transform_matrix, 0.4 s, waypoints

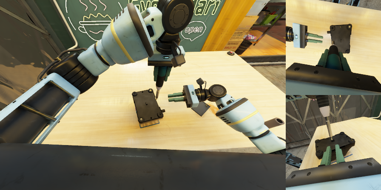R 472 -133 163, 1 97 -25, 100 1 6, 15. L 468 -59 309, 0 -1 -100, 0 100 -1, 31. Base. Camera 172 3 578, 60 2 -80, 4 -100 0
right matrix: -0.055 0.998 0.006 0.472 0.246 0.007 0.969 -0.133 0.968 0.055 -0.246 0.163; gripper: 0.015
left matrix: -1.000 -0.001 0.004 0.468 -0.001 1.000 -0.005 -0.059 -0.004 -0.005 -1.000 0.309; gripper: 0.031
base: 0.000 0.000 0.000

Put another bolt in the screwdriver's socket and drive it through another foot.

right matrix: -0.457 0.889 -0.002 0.491 0.529 0.273 0.804 -0.217 0.715 0.366 -0.595 0.137
left matrix: -1.000 -0.001 0.006 0.444 -0.001 1.000 -0.004 -0.066 -0.006 -0.004 -1.000 0.307; gripper: 0.000
